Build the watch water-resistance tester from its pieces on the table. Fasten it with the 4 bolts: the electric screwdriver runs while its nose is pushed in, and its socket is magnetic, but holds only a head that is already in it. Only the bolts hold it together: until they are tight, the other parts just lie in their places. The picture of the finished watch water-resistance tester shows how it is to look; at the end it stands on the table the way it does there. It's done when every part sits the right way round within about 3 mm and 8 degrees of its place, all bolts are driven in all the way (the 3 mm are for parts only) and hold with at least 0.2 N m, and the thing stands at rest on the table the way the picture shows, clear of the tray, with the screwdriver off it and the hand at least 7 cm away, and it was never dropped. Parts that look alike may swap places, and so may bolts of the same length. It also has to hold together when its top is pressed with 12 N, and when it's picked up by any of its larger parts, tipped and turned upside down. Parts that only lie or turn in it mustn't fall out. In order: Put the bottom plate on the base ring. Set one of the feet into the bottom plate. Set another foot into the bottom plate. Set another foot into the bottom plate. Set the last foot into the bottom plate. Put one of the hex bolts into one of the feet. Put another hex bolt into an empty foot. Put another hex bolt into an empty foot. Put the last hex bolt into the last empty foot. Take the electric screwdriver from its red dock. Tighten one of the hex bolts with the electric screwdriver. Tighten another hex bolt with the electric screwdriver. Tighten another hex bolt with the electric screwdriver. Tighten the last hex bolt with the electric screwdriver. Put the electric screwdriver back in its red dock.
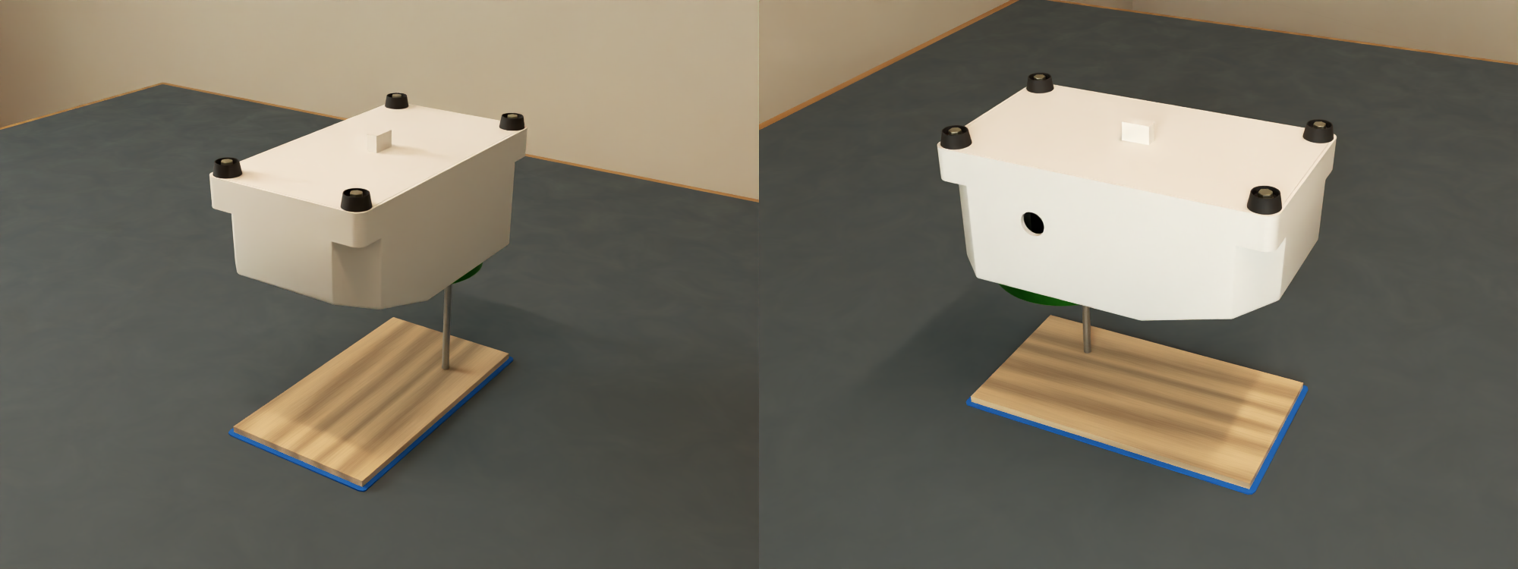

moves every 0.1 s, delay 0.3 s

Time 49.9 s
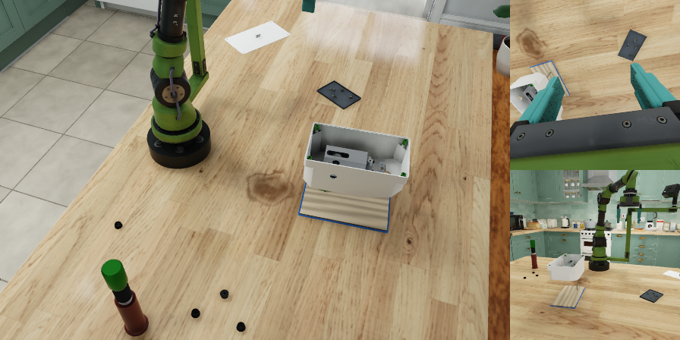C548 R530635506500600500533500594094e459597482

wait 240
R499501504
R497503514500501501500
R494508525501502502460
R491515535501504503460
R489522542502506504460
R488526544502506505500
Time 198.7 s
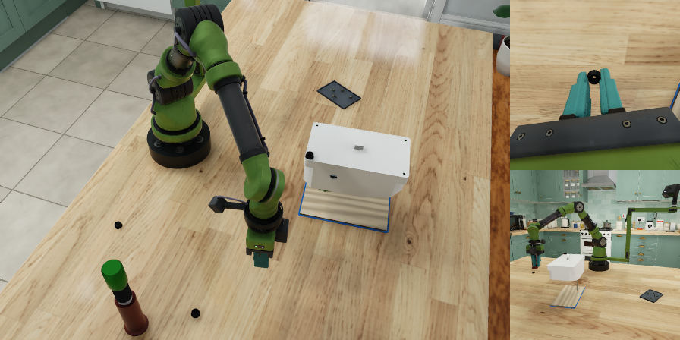C548 R502700377500600500516500599018e470608442

R514476547501504500500
R513476546501504500500
R513476545501504500500
R513476545501503500500
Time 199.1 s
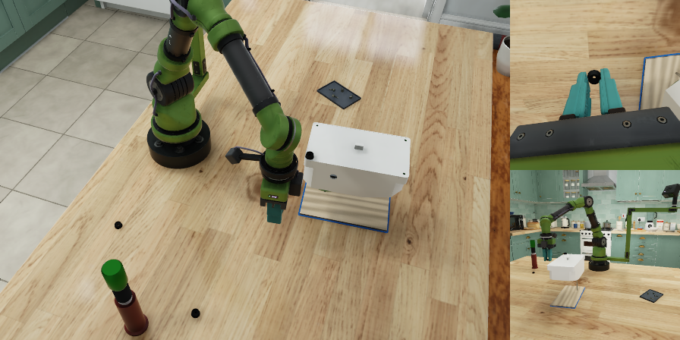C548 R508689397500600500521500598018e465601457

R512476545500503500500
R514476544500503500500
R518477543501504500500
R524483539501503500500
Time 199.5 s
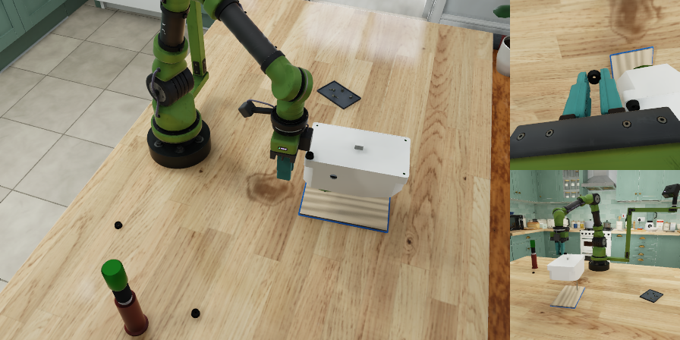C548 R513679417500600500526500597018e457597468

R529489535500503500500
R530496528
R528501522501502500500
R522504515
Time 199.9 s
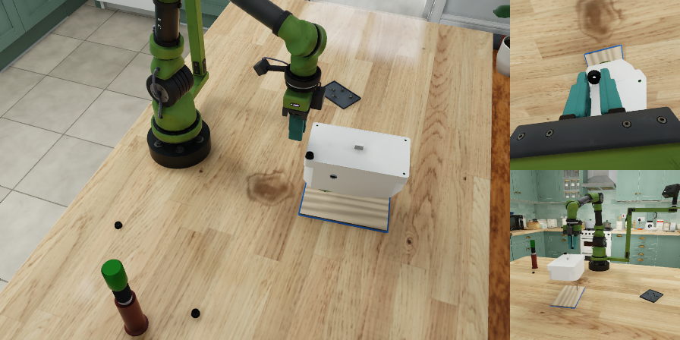C548 R521670434500600500531500595018e455596471

R516505510
R508503505
R503501501
hold
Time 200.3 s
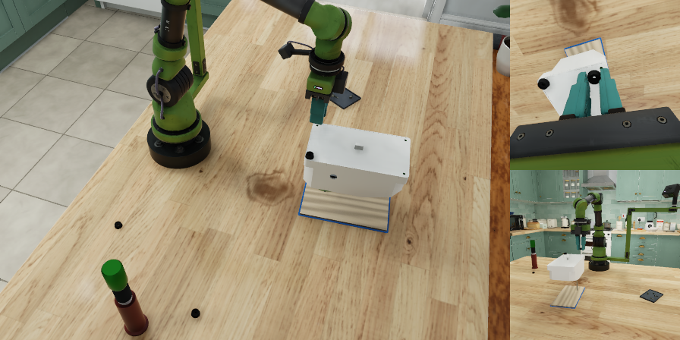C548 R532671443499600501533500594018e461598470

hold
hold
hold
hold
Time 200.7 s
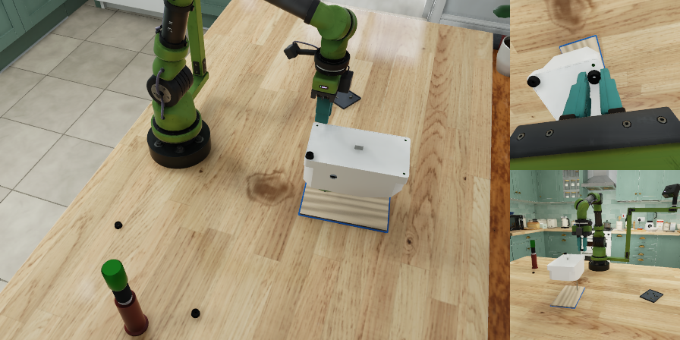C548 R533671444500600501533499594018e462598470

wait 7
R499503501
R497509502
R496512502
R498512501
R499510499
R499508499
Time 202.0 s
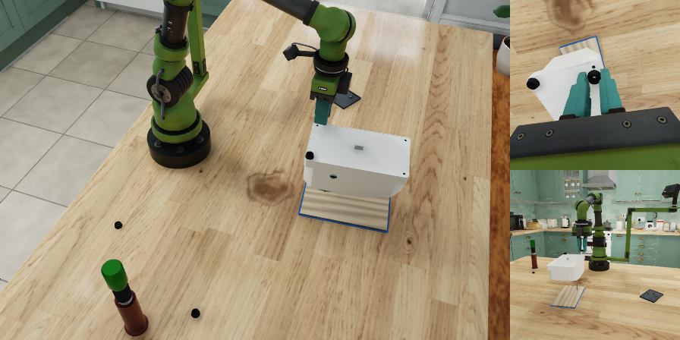C548 R532674445500600501533499594018e462598470

R500505499500500500514
R500502500500500500511
hold
hold
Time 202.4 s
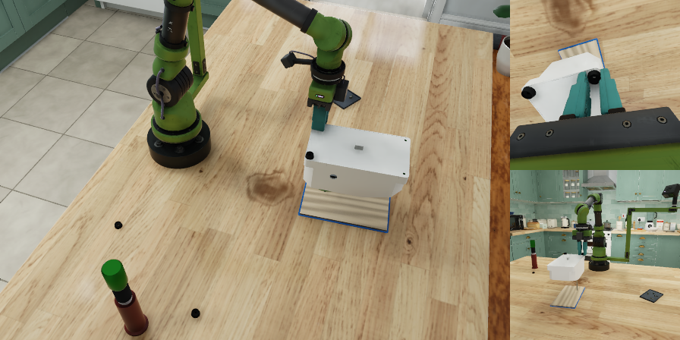C548 R532677444500600501533500594018e462598470

hold
hold
hold
hold
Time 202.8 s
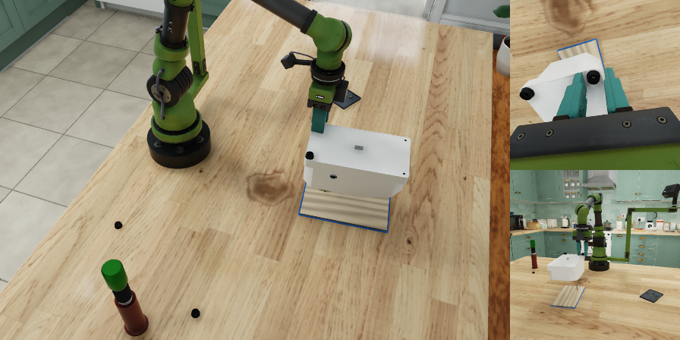C548 R532677445500600501533499594028e462598470

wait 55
R500497499
R500493500
R500488500
R499485499500500500513
R492482491500502501500
R483481480500503502500
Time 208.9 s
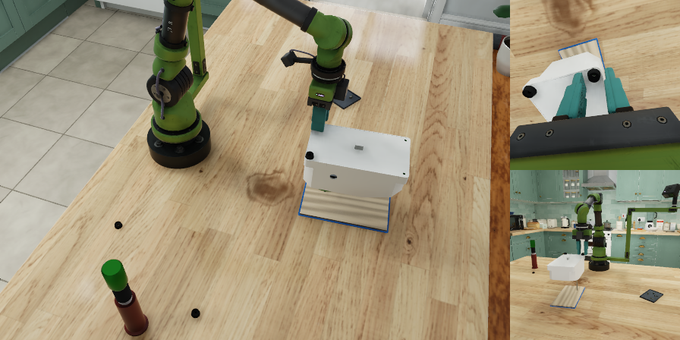C548 R532675444500600501533499594029e461598470

R474491470501504503500
R467506463502506504500
R465516461502507504500
R466519461502507504500
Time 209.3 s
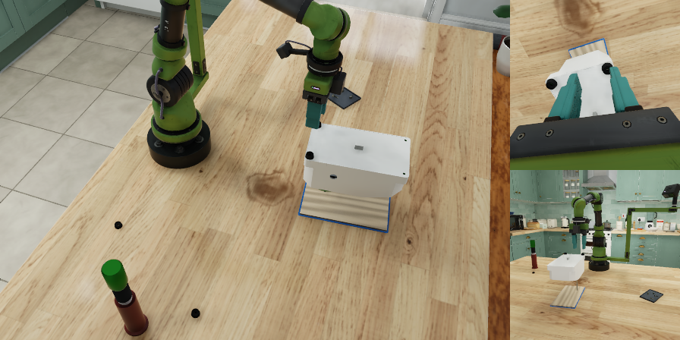C548 R525668437497600501537500593042e458597470

R467521463502507504500
R467523463502507505500
R467524463502507505500
R468524463502507504500
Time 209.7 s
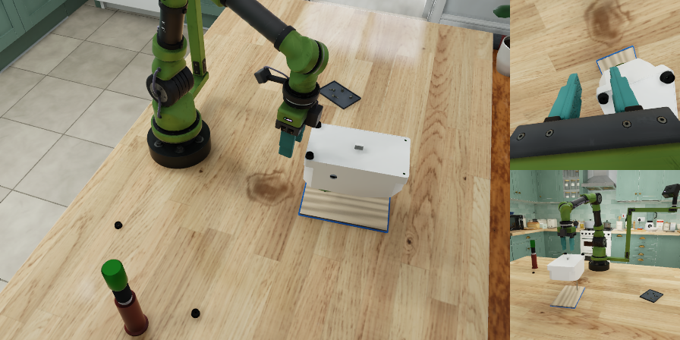C548 R511676420492600505546499589042e459598466

R469525464502507504500
R469526465502507504500
R469525465502507504500
R468525466503507504500
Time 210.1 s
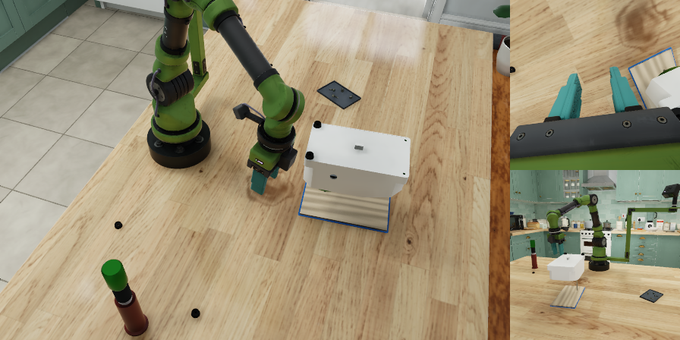C548 R497687404486598510556499583042e464601457

R468526467503507504500
R469528467502507504500
R470528467502507503500
R469527466503507503500
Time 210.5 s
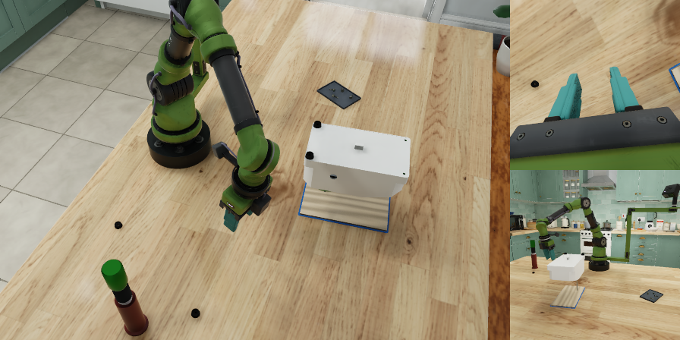C548 R484698389481597517564499577042e469607444

R470526467503506503500
R473526468502506503500
R476523472501505502500
R480520476501504502500
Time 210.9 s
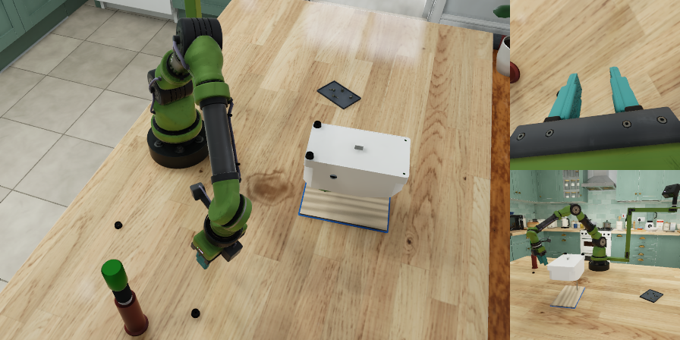C548 R471710374479595523572499570042e471618428

R485515482501502501500
R489510487
R494505492
hold
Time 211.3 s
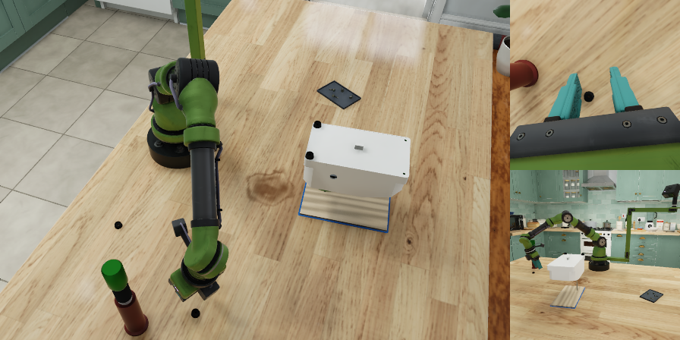C548 R462719364478594527576499565042e469630417

hold
hold
hold
hold
hold
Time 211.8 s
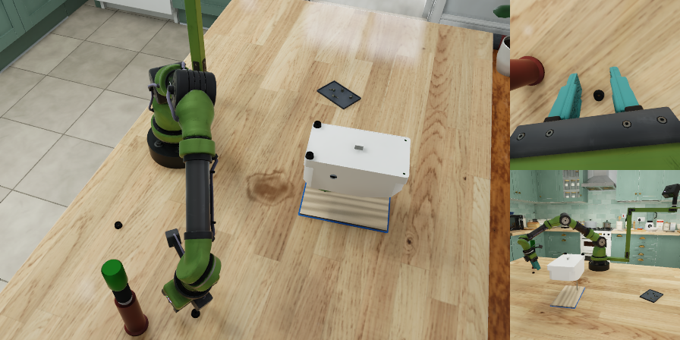C548 R461720362478594527576499565042e468631416

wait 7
R502501497500500500488
R507504492
R509507489
R508511489
R506512493
R503510497
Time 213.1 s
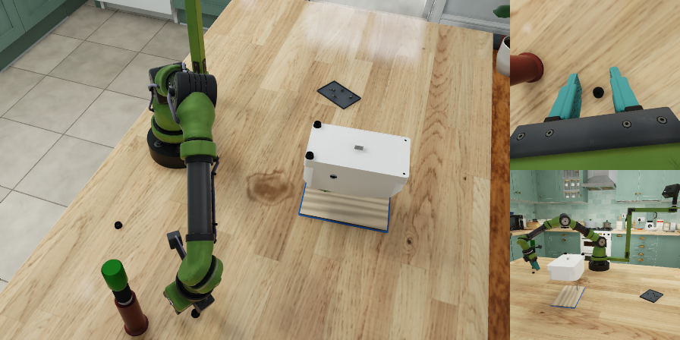C548 R463721359478594527576499565042e469635414

R501506498
R500503499
R500501500
R500501500500500500484
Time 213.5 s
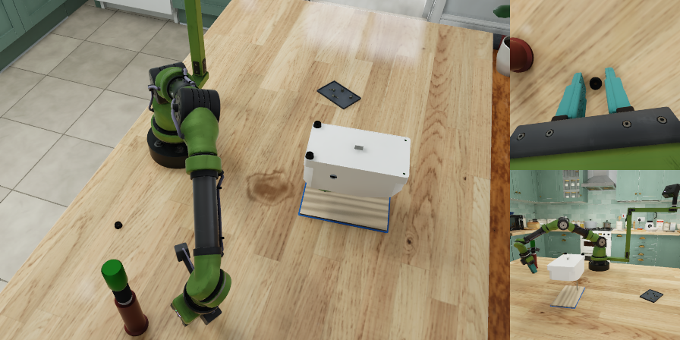C548 R465725357478594527576499565030e470639412

hold
hold
hold
hold
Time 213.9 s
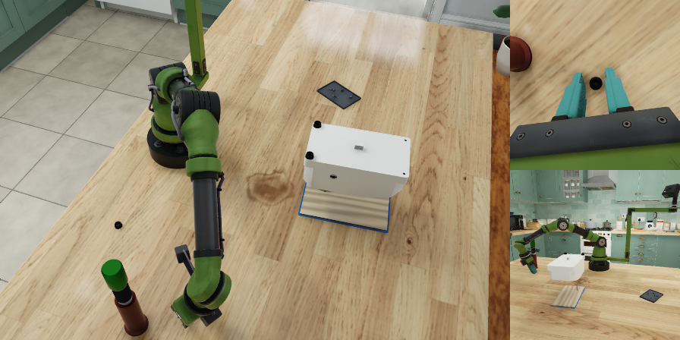C548 R465726356477594527576500565020e470639412

hold
R500501501500500500494
hold
hold
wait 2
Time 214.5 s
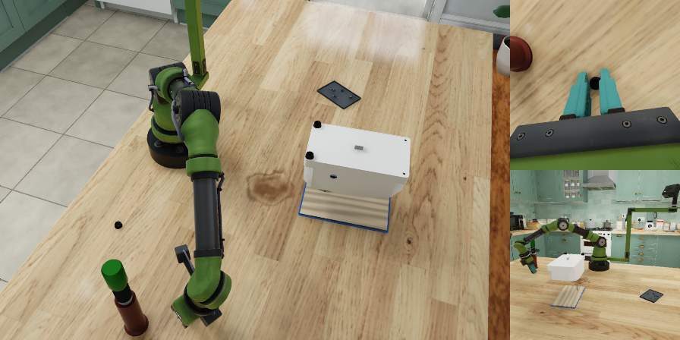C548 R465726357477594526576500565017e470639412

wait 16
R500499500
R500495500
R500490500
R501485500500501500500
R506480503500504500500
R517473508500510500500
R529470514500516500500
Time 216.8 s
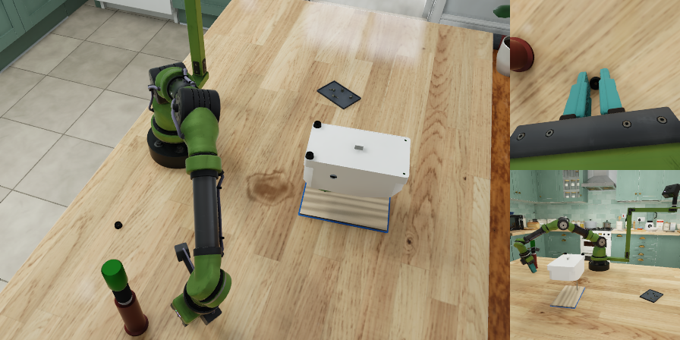C548 R465723357478594527576500565017e469637413

R539472518500520500500
R544477520500522500500
R547480521501523500500
R547481521501525500500
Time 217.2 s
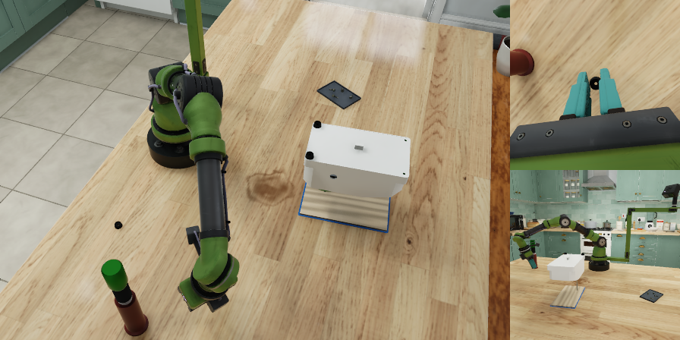C548 R474711361483594530586500551017e473631418

R546482521500526500500
R546482521500526499500
R547481522500527499500
R547479523500527500500
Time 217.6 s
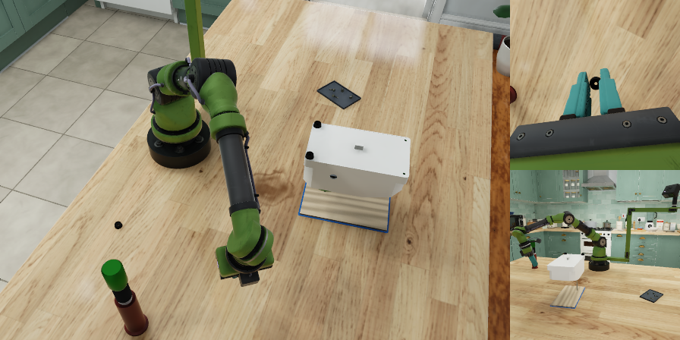C548 R494703370494594534599500517017e478627424

R547479523500527500500
R546479522501527500500
R546477522501527500500
R546476522500527500500
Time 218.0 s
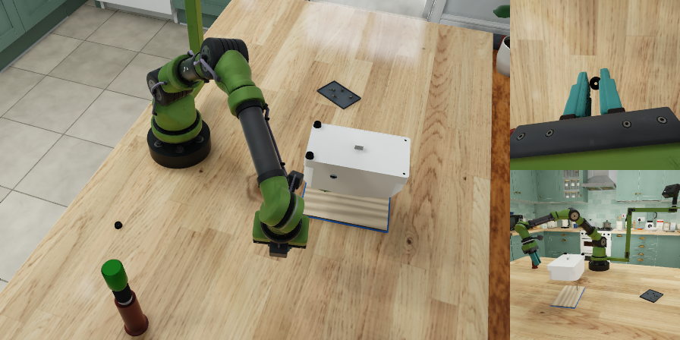C548 R514694380508594533597500477017e483622434

R544477522499527500500e512491528
R543478521500526500500
R543479521500524499500
R543479520500523499500
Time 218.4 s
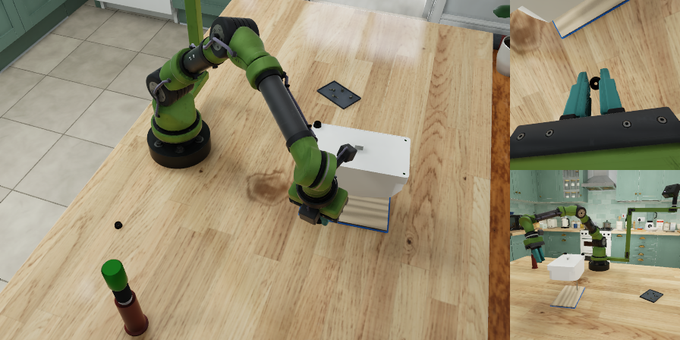C548 R534684390520594528581501441017e488617444

R542479519500522500500
R540482517500519500500
R535487516500516500500
R529491514500512500500
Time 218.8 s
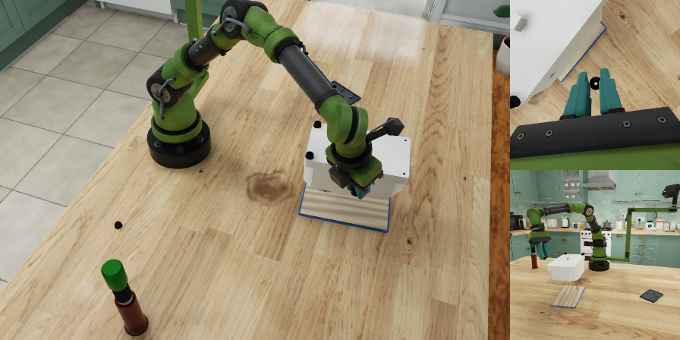C548 R552675400529594519555500416017e492617454

R522496510500506500500
R514498506500502499500
hold
hold
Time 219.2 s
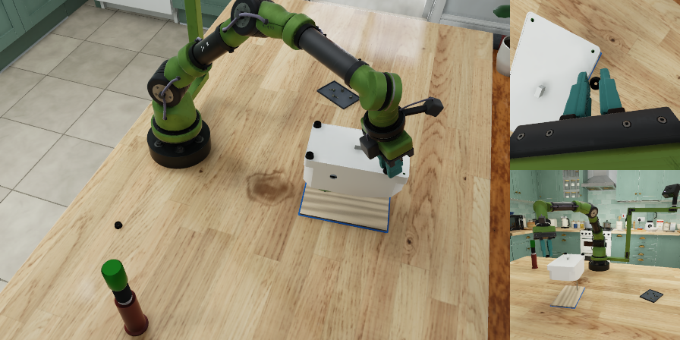C548 R566670406531594513536500407017e497619457

hold
hold
R500500500
hold
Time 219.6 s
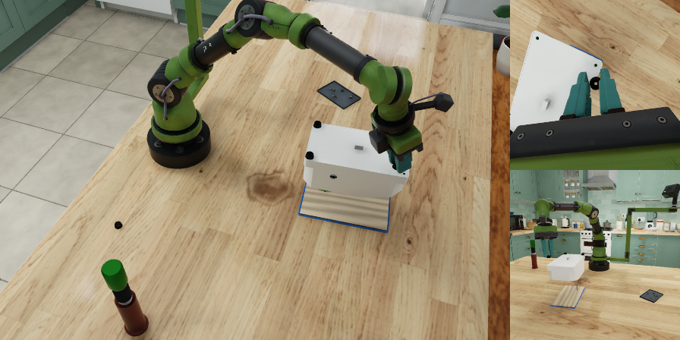C548 R568669408532594513535500406017e497620458

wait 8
R503501501
R510505503
R514509505
R513513504
R508514503
R504511501
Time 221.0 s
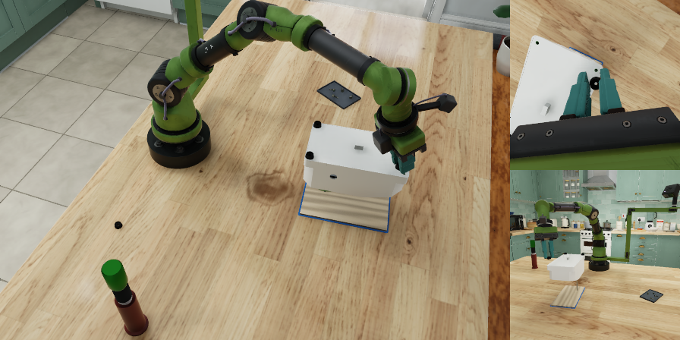C548 R572671409532594513535500407017e499622457

R501508501500500500515
R500504500500500500512
hold
hold
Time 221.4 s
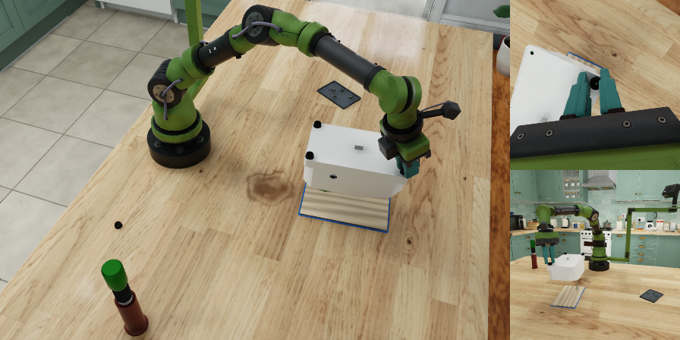C548 R574676410532594512536500407017e501623458

hold
hold
hold
hold
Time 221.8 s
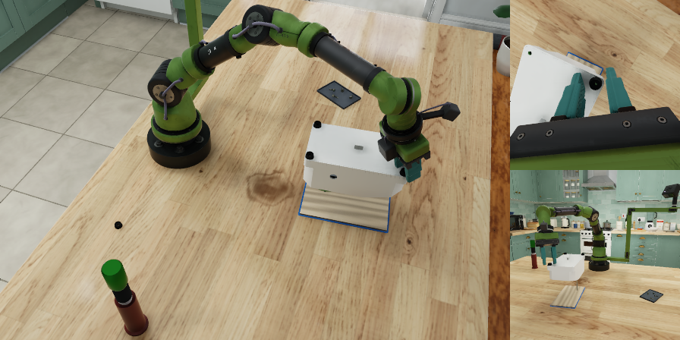C548 R574676410532594512536500407029e501623458

hold
hold
hold
hold
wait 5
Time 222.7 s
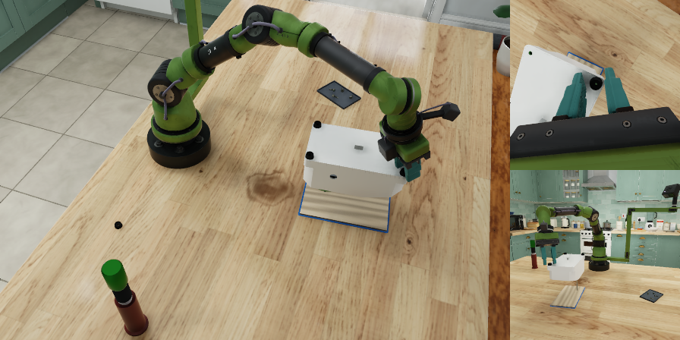C548 R574676410532594513536500407029e501623458

hold
hold
hold
hold
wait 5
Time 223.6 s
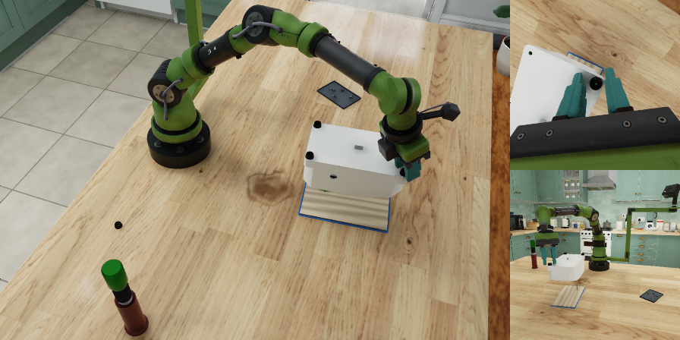C548 R574676410532594513536500407029e501623458

hold
hold
hold
hold
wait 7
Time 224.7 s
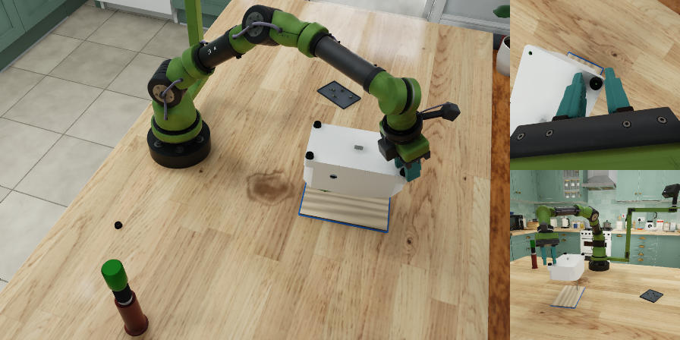C548 R574676410532594513536500407029e501623458

hold
hold
hold
hold
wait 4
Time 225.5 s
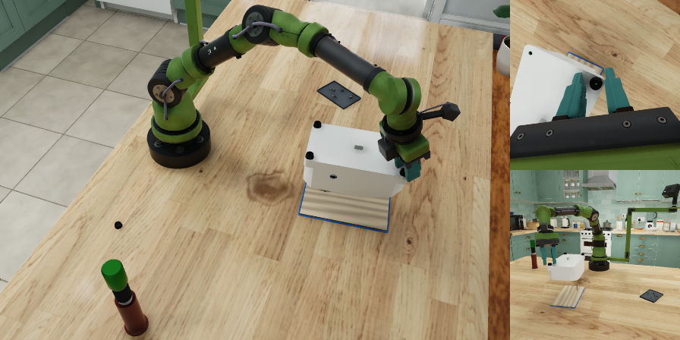C548 R574676410532594513536500407029e501623458

hold
hold
hold
hold
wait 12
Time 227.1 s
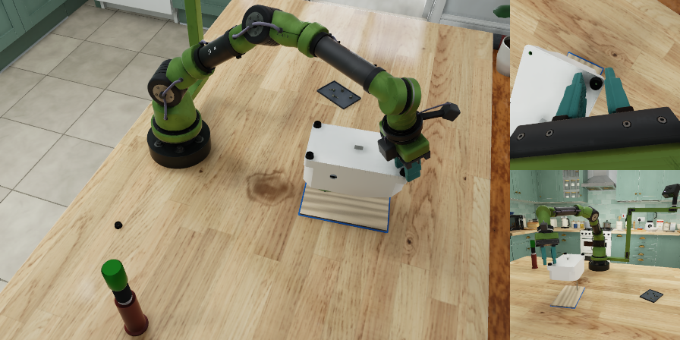C548 R574676410532594513536500407029e501623458

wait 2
R499498500
R499493500
R500488500
R500485499500500500531
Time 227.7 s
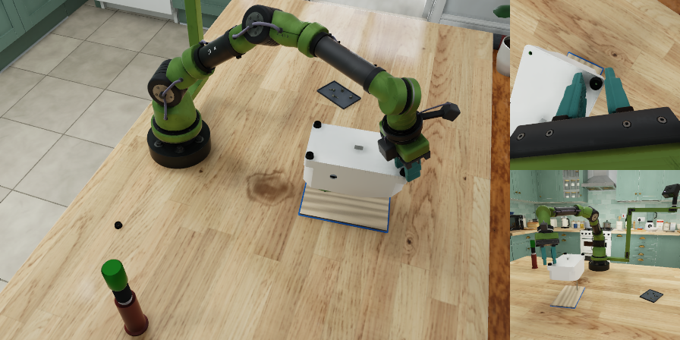C548 R574676410532594513536500407029e501623458

R490483496500498500500
R475483491500494500500
R461491489500490500500
R452503490500488500500
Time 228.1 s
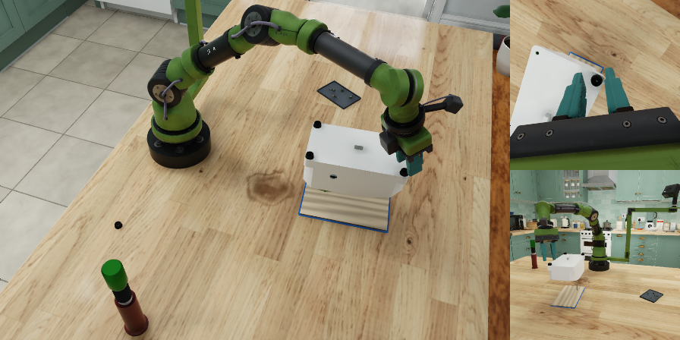C548 R572670409532594513536500407039e499622457

R448511492500487500500
R448514493500486501500
R448515495500485501500
R448516495500484501500
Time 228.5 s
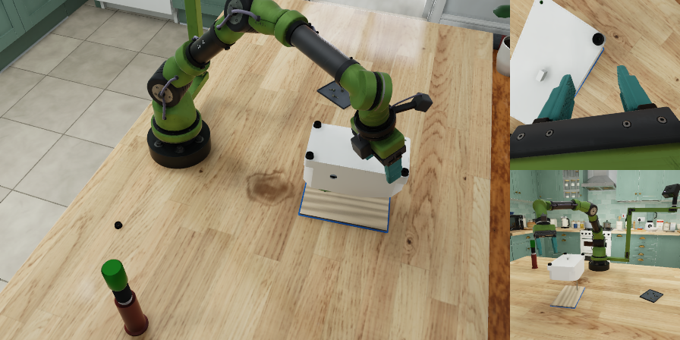C548 R553670404530594518551500414060e490613457

R448518496500484501500
R448519497500484500500
R448519499500484500500
R449519500500483501500
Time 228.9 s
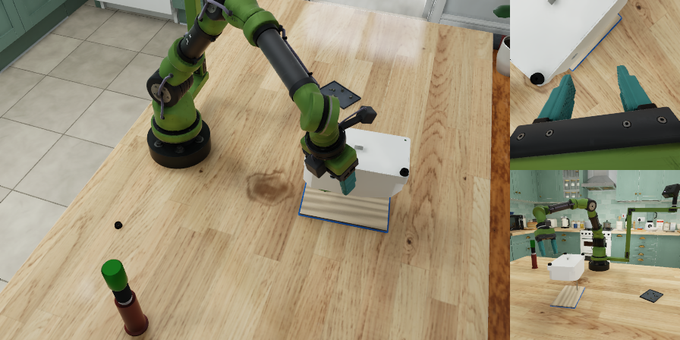C548 R531677402525594524570500428060e480608455

R449519500500483501500
R448519500500483501500e491498495
R448519501500482501500
R449520503500482500500
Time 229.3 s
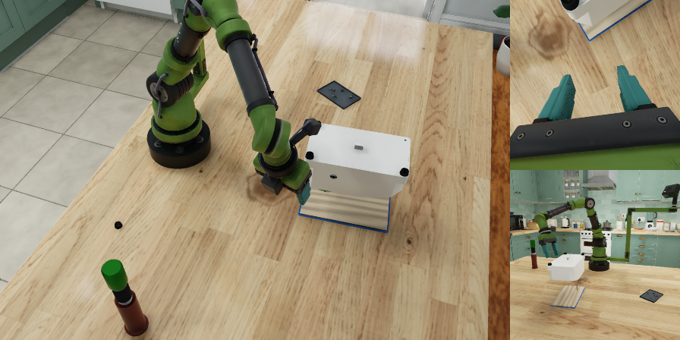C548 R508685401519594529585499448060e473605453

R449520504500483500500
R449519505500483501500
R448519505500482501500
R448519506500483501500
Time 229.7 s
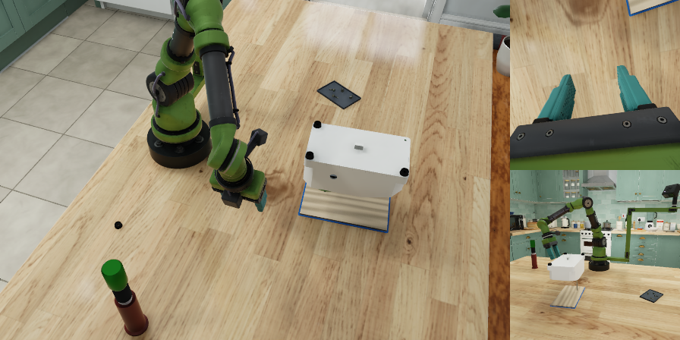C548 R486694402511594533596499471060e469604451

R449519507500483501500
R449519508500483500500
R449519510500484500500
R450519512500485501500
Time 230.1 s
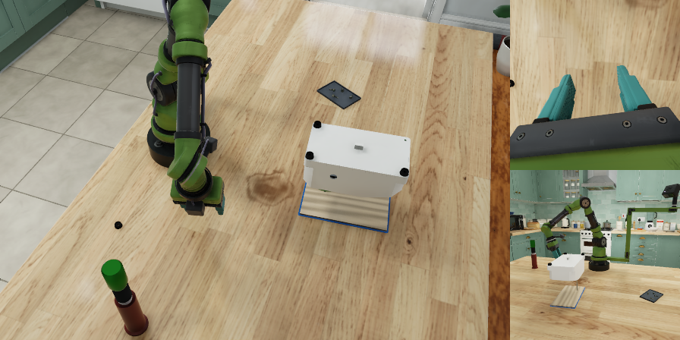C548 R464702404501594534600500497060e465604448

R450518513500485501500
R450517514500485500500
R450517514500486500500
R451517514500487501500
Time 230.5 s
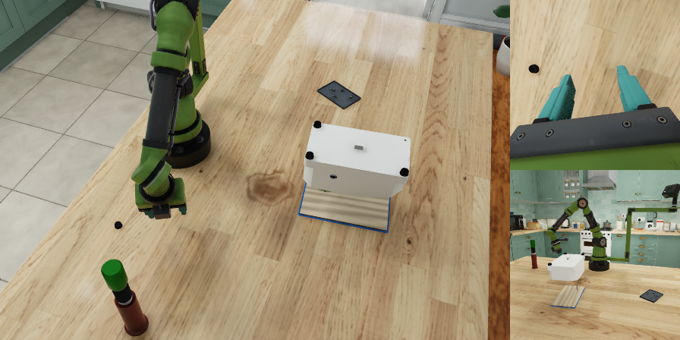C548 R442710409494594534598499520060e460604445

R456515513500489501500
R463511512500491501500
R472508509500494501500
R481505506
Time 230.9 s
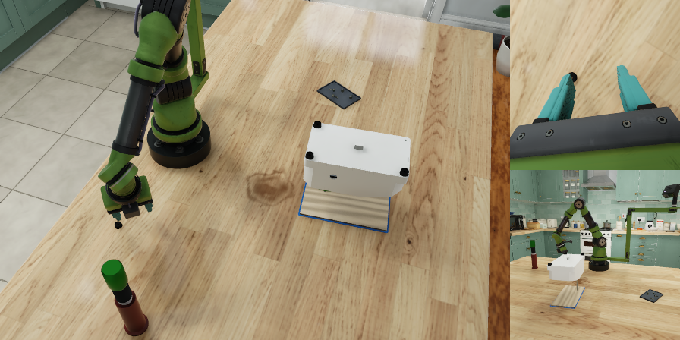C548 R421718415487594533592499539060e455606440

R489503503
hold
hold
hold
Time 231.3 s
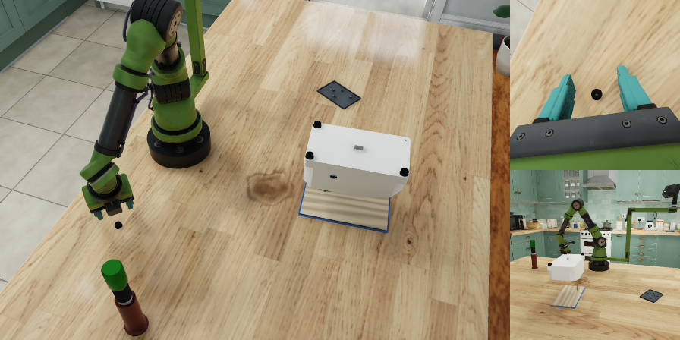C548 R412720417485594532590499544060e452607437

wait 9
R500500500500500500470
R503502495
R506505488
R506508486
